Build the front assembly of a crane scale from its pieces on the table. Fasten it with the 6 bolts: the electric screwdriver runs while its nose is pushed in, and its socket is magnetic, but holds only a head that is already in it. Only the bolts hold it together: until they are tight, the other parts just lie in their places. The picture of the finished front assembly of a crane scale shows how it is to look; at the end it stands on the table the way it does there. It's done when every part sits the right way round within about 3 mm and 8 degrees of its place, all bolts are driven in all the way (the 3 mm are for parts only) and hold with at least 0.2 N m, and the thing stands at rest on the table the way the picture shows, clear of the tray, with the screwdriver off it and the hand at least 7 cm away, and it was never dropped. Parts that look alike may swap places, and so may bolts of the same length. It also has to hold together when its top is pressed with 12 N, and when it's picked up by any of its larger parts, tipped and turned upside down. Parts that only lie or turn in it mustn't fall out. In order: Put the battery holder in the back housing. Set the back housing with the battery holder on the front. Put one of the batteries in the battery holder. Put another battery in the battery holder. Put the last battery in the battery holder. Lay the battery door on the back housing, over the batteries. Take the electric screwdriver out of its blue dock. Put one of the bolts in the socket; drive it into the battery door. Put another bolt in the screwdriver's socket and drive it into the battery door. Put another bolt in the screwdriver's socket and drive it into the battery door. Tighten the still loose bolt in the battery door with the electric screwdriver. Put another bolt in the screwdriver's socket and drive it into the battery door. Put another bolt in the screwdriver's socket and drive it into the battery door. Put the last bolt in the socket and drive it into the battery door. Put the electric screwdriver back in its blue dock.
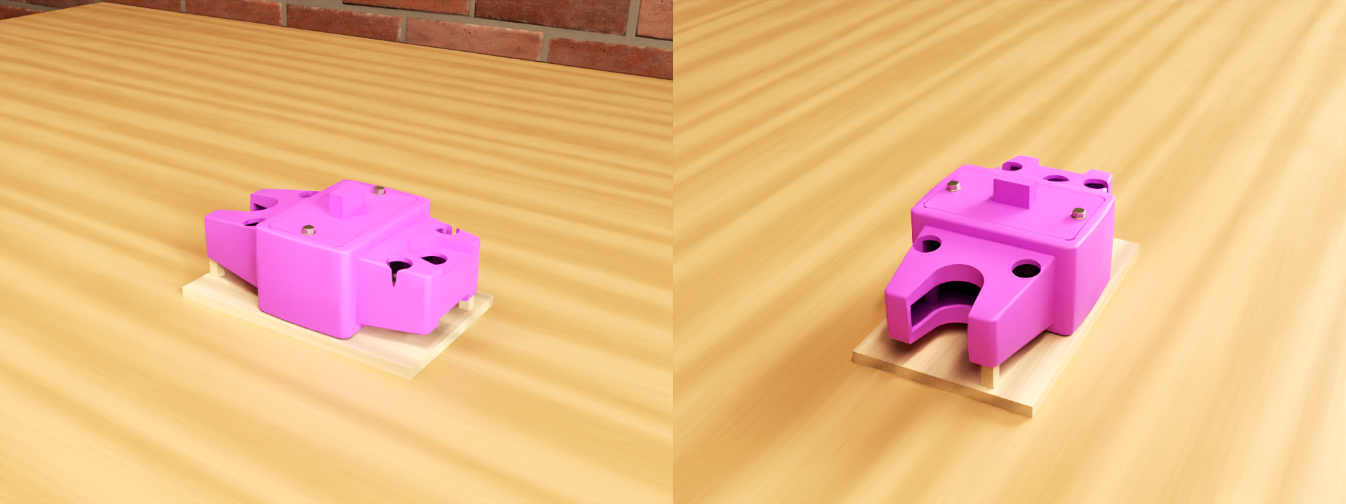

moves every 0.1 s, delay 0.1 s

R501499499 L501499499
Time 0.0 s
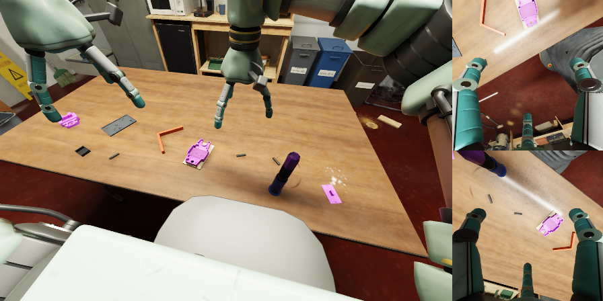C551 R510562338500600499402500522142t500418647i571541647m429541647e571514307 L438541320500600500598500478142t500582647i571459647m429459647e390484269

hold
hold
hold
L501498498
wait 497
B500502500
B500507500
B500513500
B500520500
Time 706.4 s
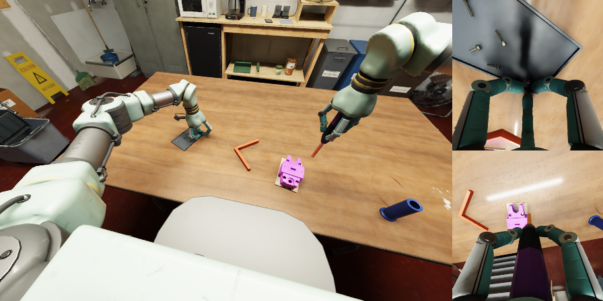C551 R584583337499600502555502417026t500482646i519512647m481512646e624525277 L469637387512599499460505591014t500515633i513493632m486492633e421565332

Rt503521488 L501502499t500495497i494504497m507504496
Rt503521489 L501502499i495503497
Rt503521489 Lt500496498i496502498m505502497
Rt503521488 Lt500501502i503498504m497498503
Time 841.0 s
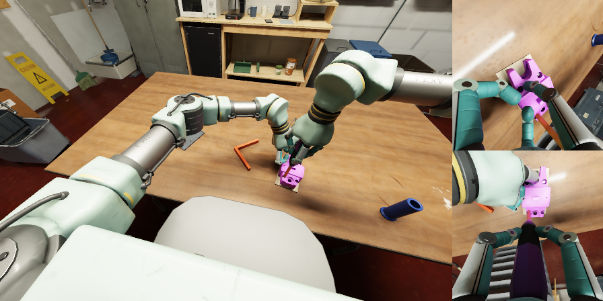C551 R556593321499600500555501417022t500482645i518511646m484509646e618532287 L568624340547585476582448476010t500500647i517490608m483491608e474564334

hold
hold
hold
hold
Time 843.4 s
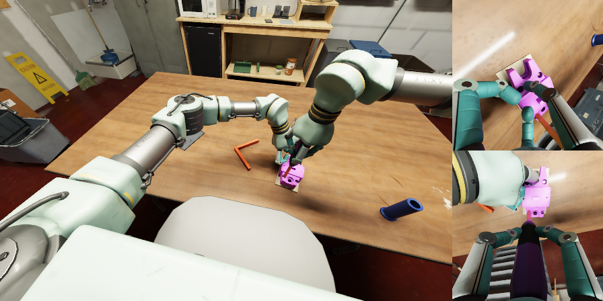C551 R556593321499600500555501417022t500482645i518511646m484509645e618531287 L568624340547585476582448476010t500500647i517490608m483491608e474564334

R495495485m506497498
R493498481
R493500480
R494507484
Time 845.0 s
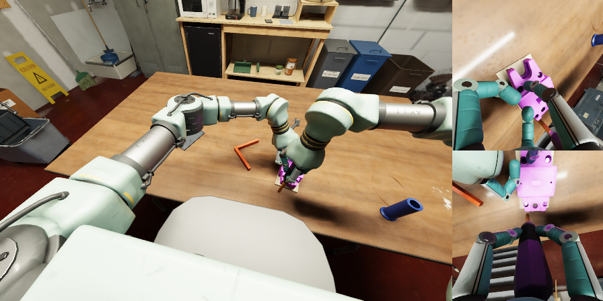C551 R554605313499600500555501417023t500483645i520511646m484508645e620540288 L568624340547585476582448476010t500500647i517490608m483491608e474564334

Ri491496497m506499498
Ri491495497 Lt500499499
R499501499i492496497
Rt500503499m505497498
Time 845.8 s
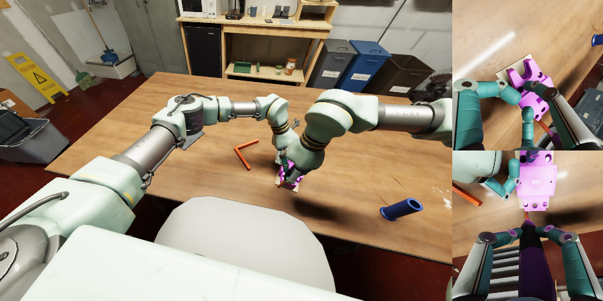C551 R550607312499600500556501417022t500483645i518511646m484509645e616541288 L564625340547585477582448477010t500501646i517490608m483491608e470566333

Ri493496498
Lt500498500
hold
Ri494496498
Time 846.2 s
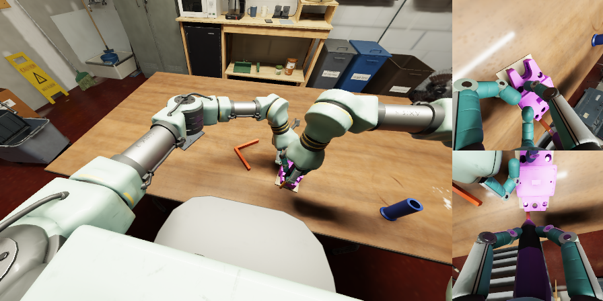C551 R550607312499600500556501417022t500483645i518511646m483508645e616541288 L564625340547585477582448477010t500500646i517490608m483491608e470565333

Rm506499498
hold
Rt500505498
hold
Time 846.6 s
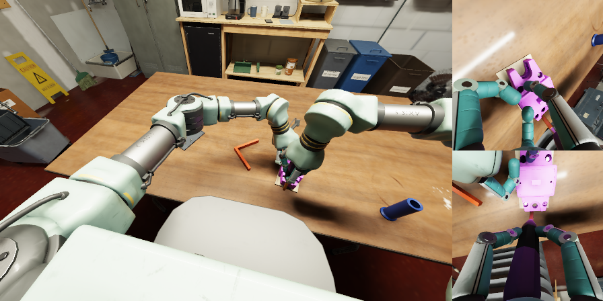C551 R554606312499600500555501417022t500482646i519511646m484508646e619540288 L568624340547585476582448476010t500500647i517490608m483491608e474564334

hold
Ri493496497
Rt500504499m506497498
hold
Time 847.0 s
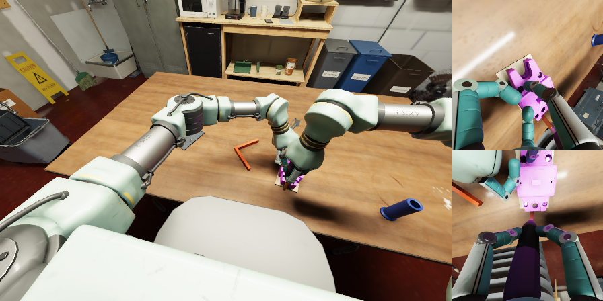C551 R554606312499600500555501417022t500482646i519511646m484508646e619540288 L568624340547585476582448476010t500500647i517490608m483491608e474564334

hold
Ri492496497
Rt500505498
hold
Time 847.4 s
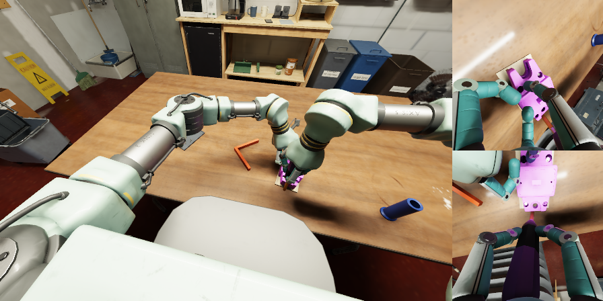C551 R554606312499600500555501417022t500482646i519510646m484508646e620540288 L568624340547585476582448476010t500500647i517490608m483491608e474564334

hold
hold
hold
Rm506498497
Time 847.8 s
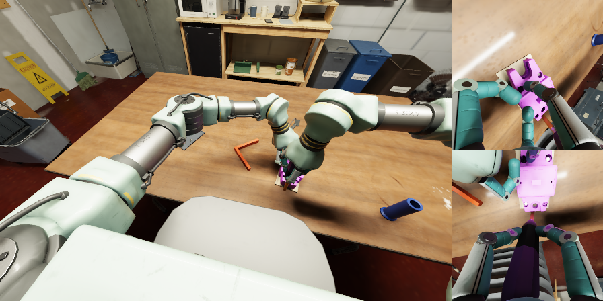C551 R554606312499600500555501417023t500482646i519511646m484508646e620540288 L568624340547585476582448476010t500500647i517490608m483491608e474564334

hold
hold
hold
hold
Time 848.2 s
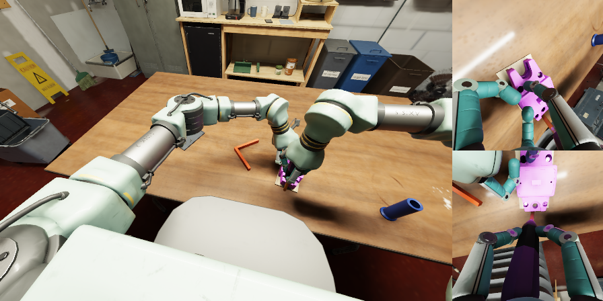C551 R554606312499600500555501417022t500482646i519511646m484508645e620540288 L568624340547585476582448476010t500500647i517490608m483491608e474564334

hold
hold
Lt500499499
hold
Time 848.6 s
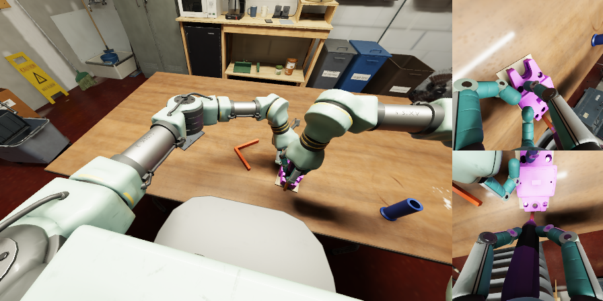C551 R554606312499600500555501417022t500482646i519511646m484508645e620540288 L568624340547585476582448476010t500500647i517490608m483491608e474564334

hold
hold
hold
hold
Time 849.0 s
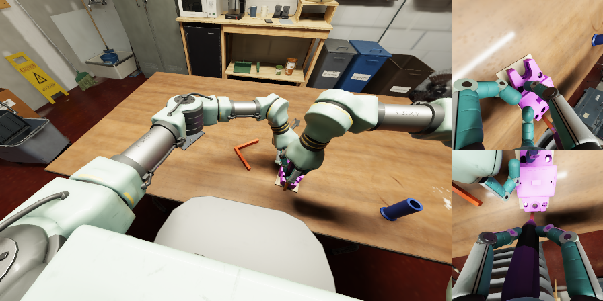C551 R550607312499600500556501417022t500482646i519511646m484508645e616541288 L564625340547585476582448477010t500500646i517490608m483491608e470565333

hold
hold
Lt500498500
hold
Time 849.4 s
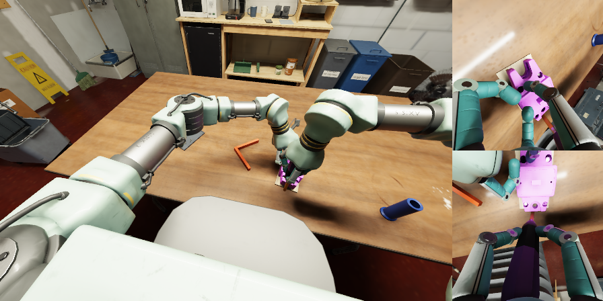C551 R554606312499600500555501417022t500482646i519511646m484508645e619540288 L568624340547585476582448476010t500500646i517490608m483491608e474564334

hold
hold
hold
hold
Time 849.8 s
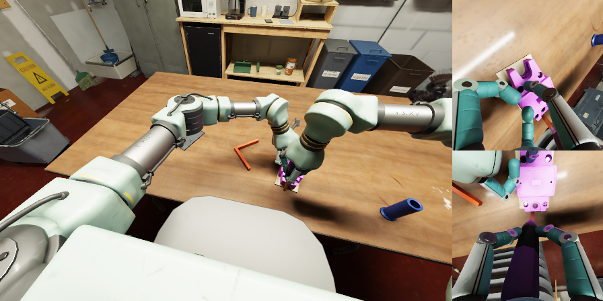C551 R554606312499600500555501417022t500482646i519511646m484508645e619540288 L568624340547585476582448476010t500500647i517490608m483491608e474564334

hold
hold
hold
Lt500499500
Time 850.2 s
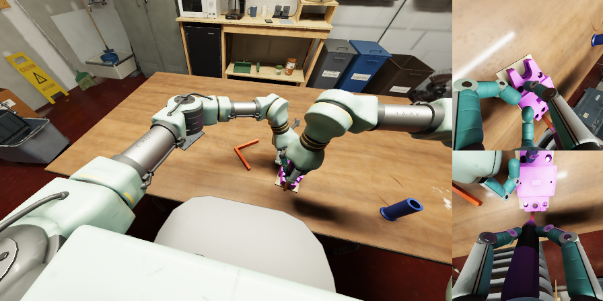C551 R554606312499600500555501417022t500482646i519511646m484508645e619540288 L568624340547585476582448476010t500500647i517490608m483491608e474564334

hold
hold
hold
hold
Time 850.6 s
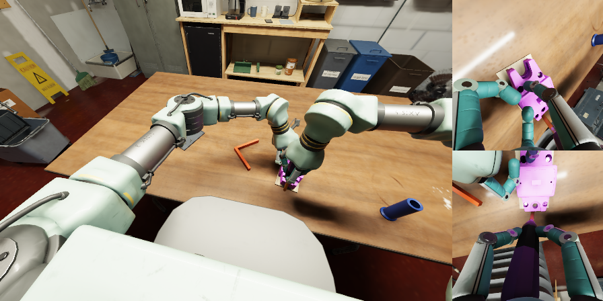C551 R554606312499600500555501417022t500482646i519511646m484508645e620540288 L568624340547585476582448476010t500500647i517490608m483491608e474564334

hold
hold
hold
hold
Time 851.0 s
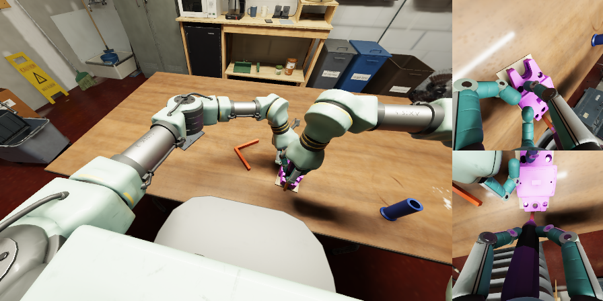C551 R554606312499600500555501417022t500482646i519511646m484508645e620540288 L568624340547585476582448476010t500500647i517490608m483491608e474564334

hold
R500501500t500504498i493496497m505498498
R500499500t500502499i497498499m502499499 Lt500499499
R500497499t500499500i501500500m499500500
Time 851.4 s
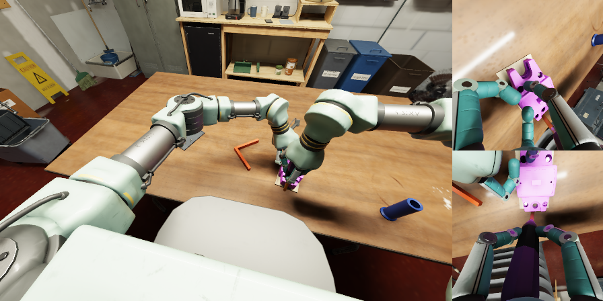C551 R554606312499600500555501417022t500482646i519511646m484508645e620540288 L568624340547585476582448476010t500500647i517490608m483491608e474564334

Rt500498500i502501500m498501500
R500498499t500497500i503502500m497502500
hold
Ri501501500
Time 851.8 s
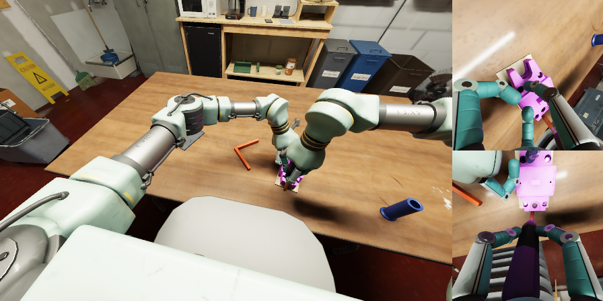C551 R550606312499600500556501417026t500480646i520512646m482509646e616541287 L564625340547585476582448477010t500500646i517490608m483491608e470565333

Rt500499500i498499500
Ri498499500 Lt500499500
hold
Rm501500500
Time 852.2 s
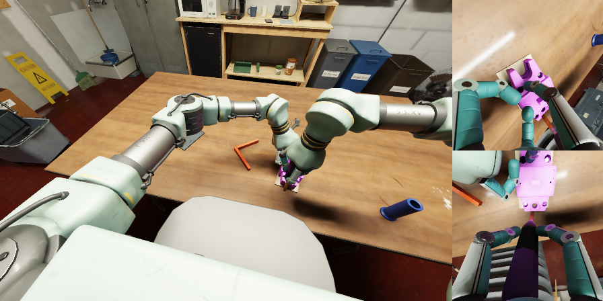C551 R550606312499600500555501417029t500478646i521512646m480510646e616541287 L564625340547585476582448477010t500500646i517490608m483491608e470565333

hold
Rm502500500
Ri499499500m502500499 Lt500498501
hold
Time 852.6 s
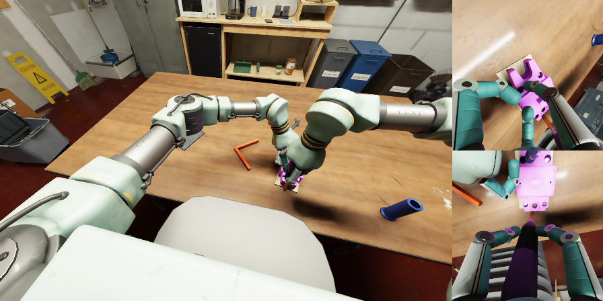C551 R554605312499600500555501417029t500478646i520512646m479510646e620540287 L568624340547585476582448476010t500500646i517490608m483491608e474564334

hold
Lt500499500
Lt500500499
Lt500501500
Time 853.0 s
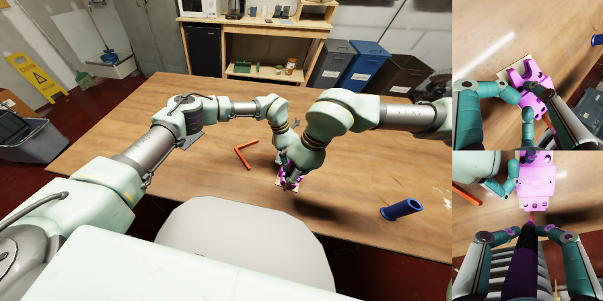C551 R554605312499600500555501417029t500478646i520511646m480510646e620540287 L568624340547585476582448476010t500499647i517490608m483491608e474564334

Rm502500500 Lt500500499
hold
hold
hold
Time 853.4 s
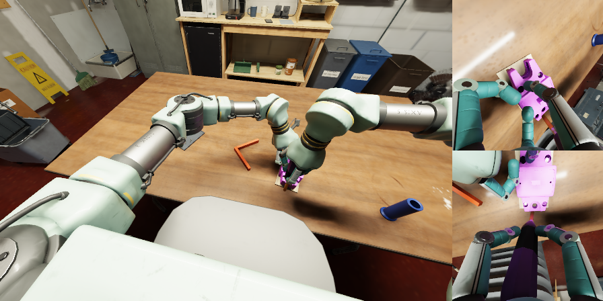C551 R554605312499600500555501417029t500478646i520511646m480510646e620540287 L568624340547585476582448476010t500500647i517490608m483491608e474564334

hold
Rm502499499
hold
hold
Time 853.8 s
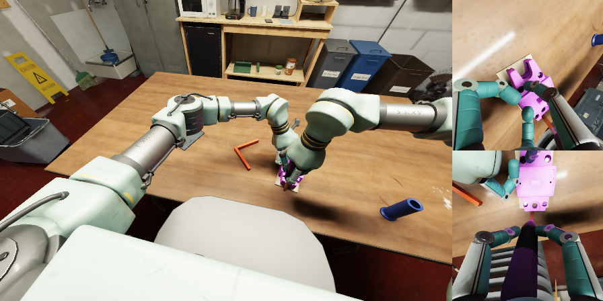C551 R550606312499600500555501417029t500478646i520511646m480510646e616541287 L564625340547585477582448477010t500500646i517490608m483491608e469565333

Ri500500499 Lt500498500
hold
hold
hold
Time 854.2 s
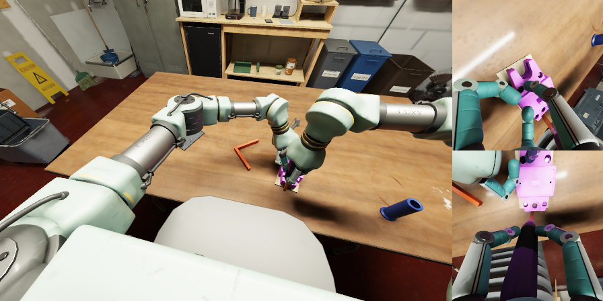C551 R554605312499600500555501417028t500478646i520511646m481510645e620540287 L568624340547585476582448476010t500500647i517490608m483491608e474564334

Ri499500500
hold
hold
hold
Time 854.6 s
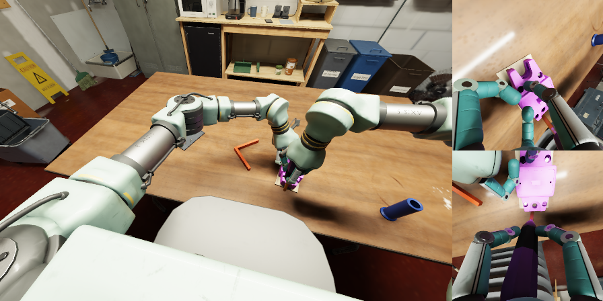C551 R554605312499600500555501417028t500478646i520511646m481510645e620540287 L568624340547585476582448476010t500500647i517490608m483491608e474564334

hold
hold
hold
hold
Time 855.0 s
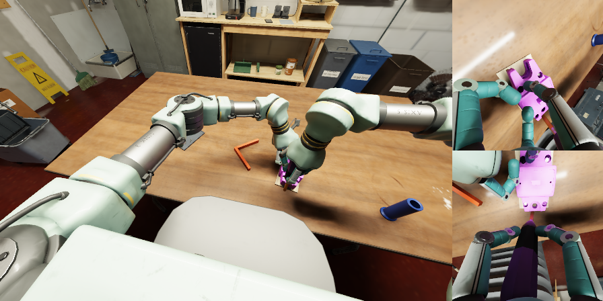C551 R554605312499600500555501417028t500478646i520511646m481510645e620540287 L568624340547585476582448476010t500500647i517490608m483491608e474564334

Ri499500501m501500500
hold
hold
hold
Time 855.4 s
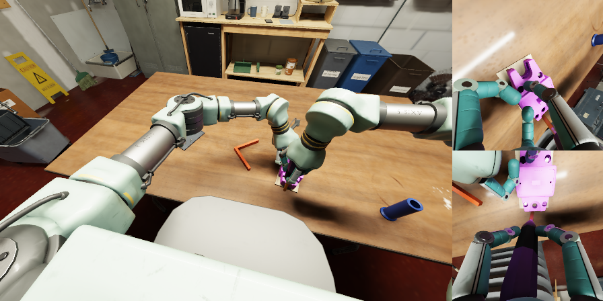C551 R554605312499600500555501417028t500478646i520512646m481510646e620540287 L568624340547585476582448476010t500500647i517490608m483491608e474564334

Ri500500499 Lt500499499
hold
Rm501500499
hold
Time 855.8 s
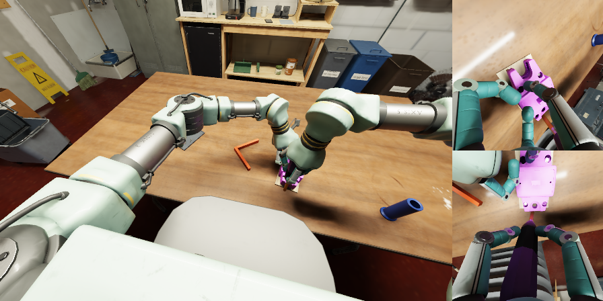C551 R554605312499600500555501417028t500478646i520512646m481510646e620540287 L568624340547585476582448476010t500500647i517490608m483491608e474564334

hold
hold
hold
hold
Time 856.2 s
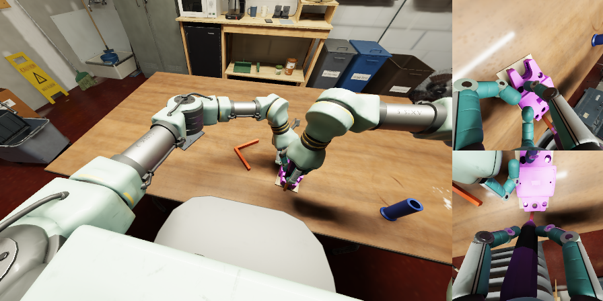C551 R550606312499600500555501417029t500478646i520512646m481510645e616541287 L564625340547585477582448477010t500500646i517490608m483491608e469565333

hold
hold
Rm500500501 Lt500498500
hold
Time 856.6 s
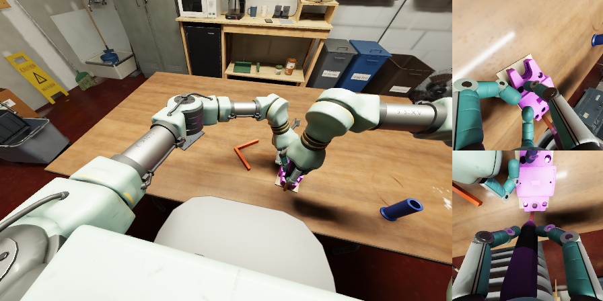C551 R550606312499600500555501417029t500478646i520512646m481510645e616541287 L564625340547585477582448477010t500500646i517490608m483491608e469565333

hold
Rm501500500
hold
Rm501500499
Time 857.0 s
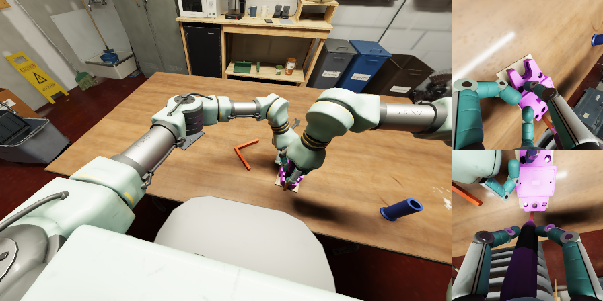C551 R554605312499600500555501417029t500478646i520512646m480510646e620540287 L568624340547585476582448476010t500500647i517490608m483491608e474564334

Lt500499500
hold
hold
hold
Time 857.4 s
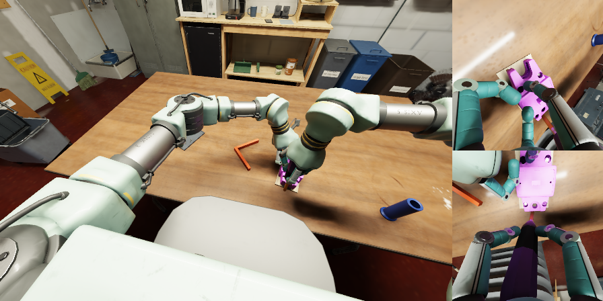C551 R554605312499600500555501417029t500478646i520512646m480510645e620540287 L568624340547585476582448476010t500500647i517490608m483491608e474564334

hold
hold
hold
Rm501499500 Lt500499499
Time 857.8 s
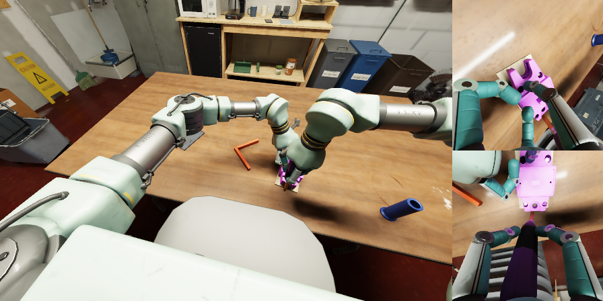C551 R554605312499600500555501417029t500478646i520512646m480510645e620540287 L568624340547585476582448476010t500500647i517490608m483491608e474564334

hold
hold
hold
hold
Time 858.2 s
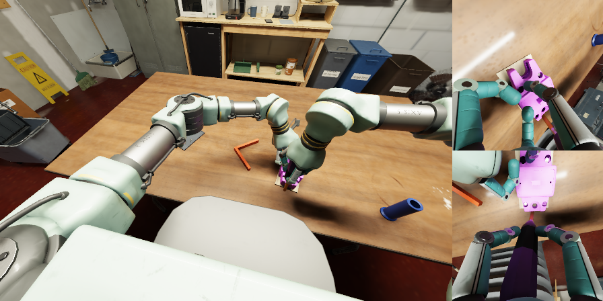C551 R550606312499600500555501417029t500478646i520512646m480510646e616541287 L564625340547585476582448477010t500500646i517490608m483491608e469565333

hold
hold
Rm501500499
hold
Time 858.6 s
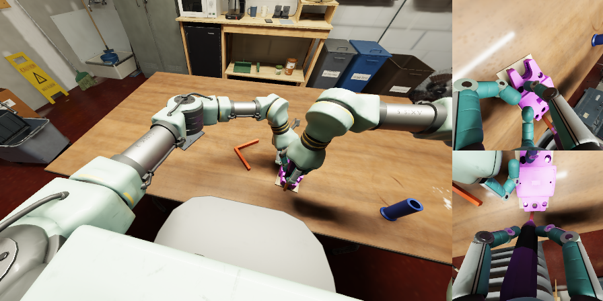C551 R550606312499600500556501417029t500478646i520512646m480509646e616541287 L564625340547585477582448477010t500500646i517490608m483491608e469565333

hold
Lt500498500
hold
hold
